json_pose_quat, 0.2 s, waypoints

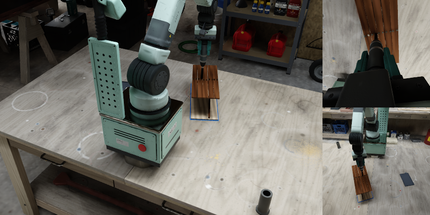R 461 -72 278, 1 1 -100, 37 -93 -1, 31. Camera -927 -554 1003, 72 37 -58, 45 -89 -1
{"arm": {"position": [0.461, -0.072, 0.278], "rotation": [0.005, -0.982, -0.190, -0.005], "gripper": 0.031}}

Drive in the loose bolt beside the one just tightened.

{"arm": {"position": [0.460, -0.072, 0.274], "rotation": [0.004, -0.982, -0.190, -0.004], "gripper": 0.000}}
